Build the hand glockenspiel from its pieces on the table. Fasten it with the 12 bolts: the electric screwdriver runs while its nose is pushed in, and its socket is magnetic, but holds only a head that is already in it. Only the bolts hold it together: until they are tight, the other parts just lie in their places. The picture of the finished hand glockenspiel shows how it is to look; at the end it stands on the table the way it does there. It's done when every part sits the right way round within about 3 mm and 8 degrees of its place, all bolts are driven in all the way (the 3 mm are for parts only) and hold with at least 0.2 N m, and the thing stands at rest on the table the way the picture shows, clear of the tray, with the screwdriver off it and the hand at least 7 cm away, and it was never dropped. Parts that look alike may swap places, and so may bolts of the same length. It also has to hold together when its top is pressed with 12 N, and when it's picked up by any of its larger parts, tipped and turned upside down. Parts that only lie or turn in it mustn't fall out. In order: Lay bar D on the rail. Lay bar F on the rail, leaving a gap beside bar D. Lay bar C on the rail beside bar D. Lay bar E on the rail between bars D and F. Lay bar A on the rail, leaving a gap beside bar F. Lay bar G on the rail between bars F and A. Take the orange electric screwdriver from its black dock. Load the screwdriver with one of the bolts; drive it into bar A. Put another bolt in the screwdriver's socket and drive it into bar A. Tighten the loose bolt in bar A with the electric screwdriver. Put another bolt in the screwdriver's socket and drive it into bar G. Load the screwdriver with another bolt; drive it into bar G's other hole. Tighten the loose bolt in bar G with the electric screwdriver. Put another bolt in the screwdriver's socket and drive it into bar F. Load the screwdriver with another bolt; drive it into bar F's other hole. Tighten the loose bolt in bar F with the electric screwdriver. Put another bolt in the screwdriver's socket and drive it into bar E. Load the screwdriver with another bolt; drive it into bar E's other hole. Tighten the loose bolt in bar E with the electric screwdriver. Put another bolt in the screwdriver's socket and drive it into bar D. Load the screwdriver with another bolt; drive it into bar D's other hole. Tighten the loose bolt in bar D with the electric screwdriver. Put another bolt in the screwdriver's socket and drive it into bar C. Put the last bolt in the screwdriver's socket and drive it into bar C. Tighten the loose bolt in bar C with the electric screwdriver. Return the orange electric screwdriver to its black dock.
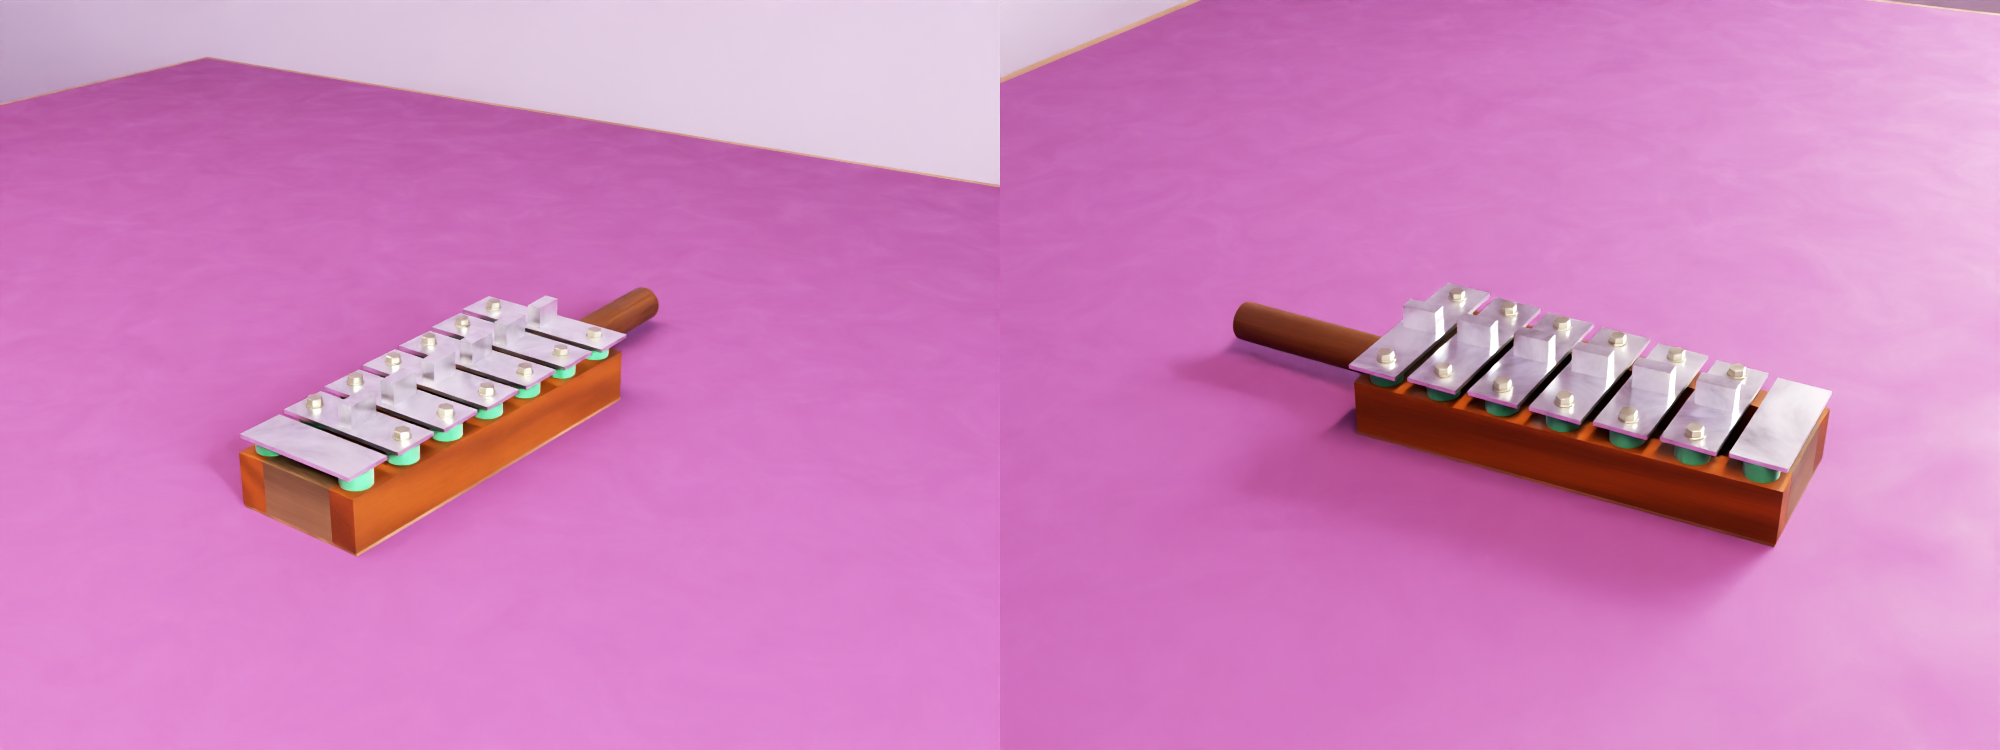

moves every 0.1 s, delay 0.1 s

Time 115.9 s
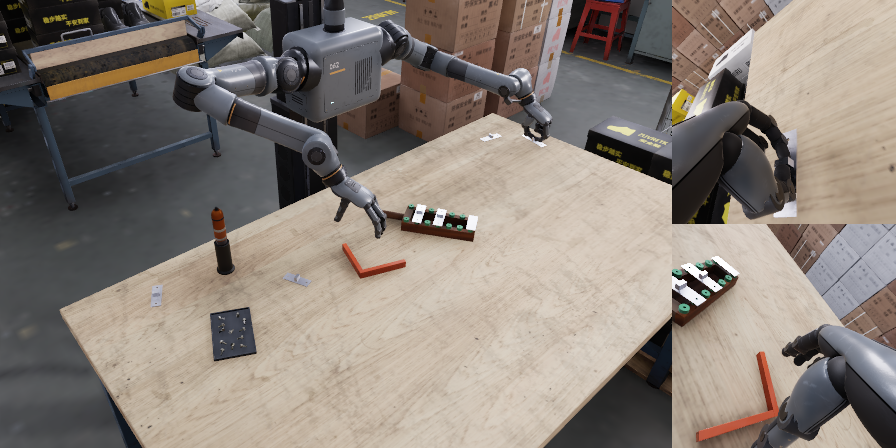C536 R514716542500600500594500466096t517487622i529606623m506607625r482607621e411642580 L676742703500600501418500557000t517464607i525445609m506456565r487458558e579687761

L490488491500502500500
L482489483500504500500
L475488476500505501500
L469486470500506501500
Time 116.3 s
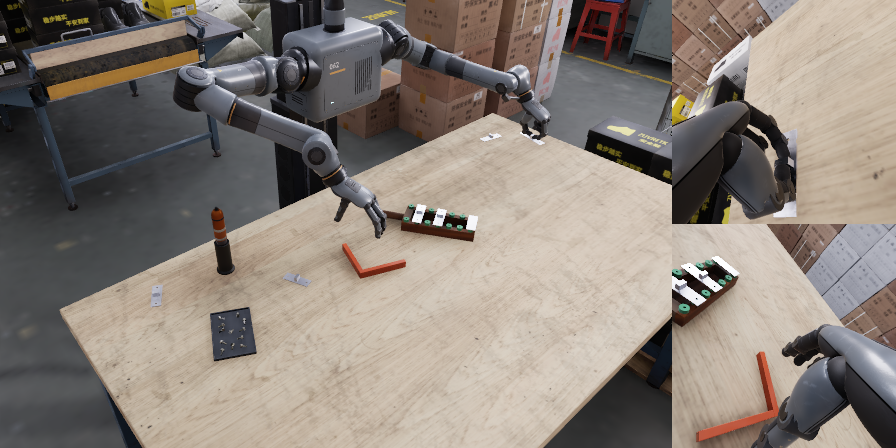C536 R514716542500600500594500466096t517487622i529606623m506607625r482607621e411642580 L671737697500600501420500560000t517464607i525445609m506456565r487458558e577686763

L466486468500507500500
L465486467499508500500
L465485468499508501500
L465485468500507501500
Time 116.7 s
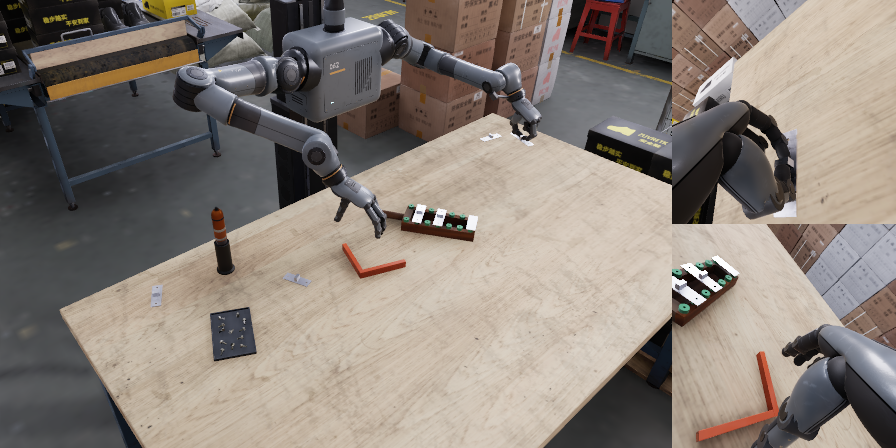C536 R514716542500600500594500466096t517487622i529606623m506607625r482607621e411642580 L656731683500600500427500568000t517464607i525445609m506456565r487458558e575685764

L465486467500507500500
L465486466500507500500
L466486467500508501500
L465488467500508501500e512496494
